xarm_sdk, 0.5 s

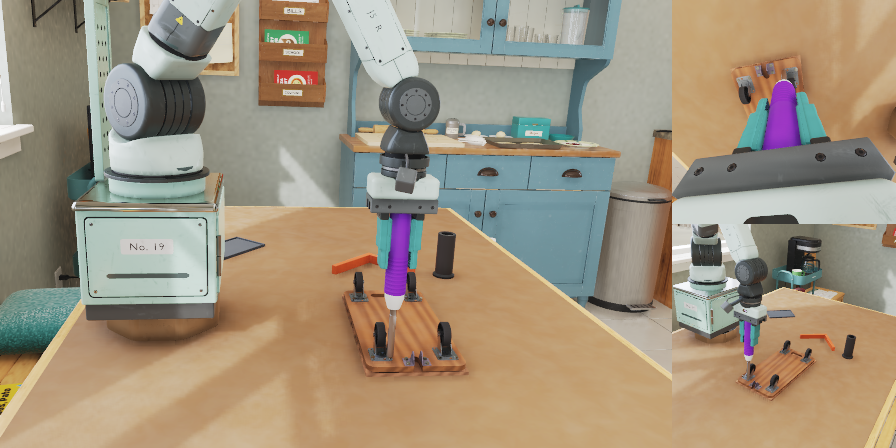R 360 -206 178, -1 -2 -100, -100 3 1, 32. Camera 144 -1026 453, 14 95 -26, 99 -14 4
arm.set_servo_cartesian([360.3, -205.6, 177.7, 179.6, -0.9, -91.6])
arm.set_gripper_position(286)

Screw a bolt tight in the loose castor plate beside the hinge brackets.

arm.set_servo_cartesian([360.0, -205.4, 175.2, 179.6, -0.7, -91.6])
arm.set_gripper_position(3)
